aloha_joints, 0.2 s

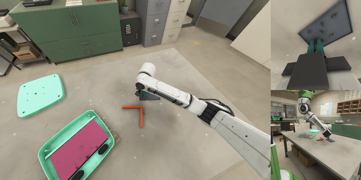R joints 52 44 -89 104 45 -101 88, 808 1 784, 0 1 -100, -66 -76 -1, 11. Torso joints 437. Base. Head -20 56. Camera 509 171 1346, 52 -19 -83, -34 -94 0
[0.905, 0.765, -1.551, 1.821, 0.787, -1.762, 1.542, 0.12, 0.437, 0.000, 0.000, 0.000, -0.347, 0.979]

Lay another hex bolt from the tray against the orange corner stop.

[0.906, 0.760, -1.555, 1.812, 0.781, -1.753, 1.538, 0.12, 0.437, 0.000, 0.000, 0.000, -0.346, 0.979]
